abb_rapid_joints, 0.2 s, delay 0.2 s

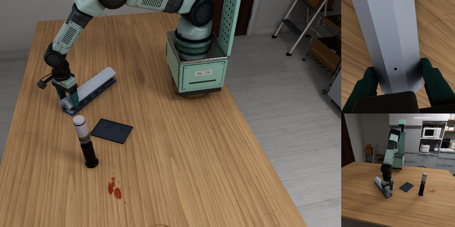R joints -18 63 -15 81 23 38 127, 562 55 59, 1 0 -100, -72 69 -1, 66. Camera 345 1025 859, -17 -70 -70, -98 22 2
MoveAbsJ [-18.2,63.1,-15.4,81.1,22.8,38.0,126.8], vmax, fine, tool0;
g_MoveTo 65.8;

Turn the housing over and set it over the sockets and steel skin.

MoveAbsJ [-18.2,65.3,-15.4,80.4,23.0,36.7,126.8], vmax, fine, tool0;
g_MoveTo 54.8;
